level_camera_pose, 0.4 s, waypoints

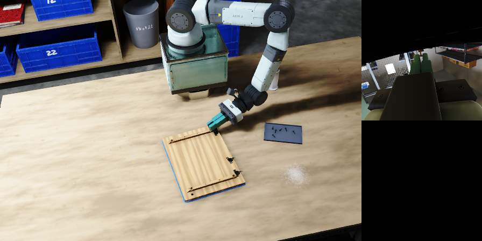R 51 1127 1074, -84 28 -47, 49 0 -87, 6. Camera 1173, -5 71 70, 100 6 0
R513782519416528453549500413006

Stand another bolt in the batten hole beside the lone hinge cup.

R513782519416528453549500413000
